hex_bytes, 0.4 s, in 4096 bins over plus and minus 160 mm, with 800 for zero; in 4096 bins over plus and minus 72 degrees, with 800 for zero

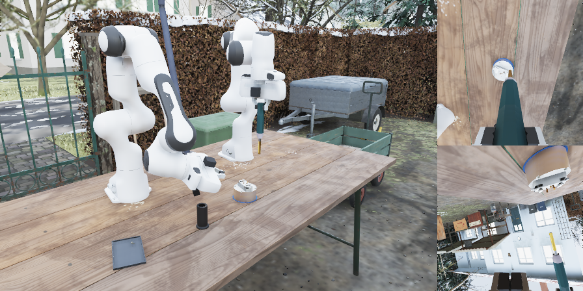R 6 445 1067, 88 32 35, -28 -24 93, 2. L 170 229 1252, 0 100 -1, 75 0 -66, 28. Camera 1387, 0 30 95, 100 0 0

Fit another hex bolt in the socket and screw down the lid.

9209C6AC47F17A469FFFF801800800800800800FF4
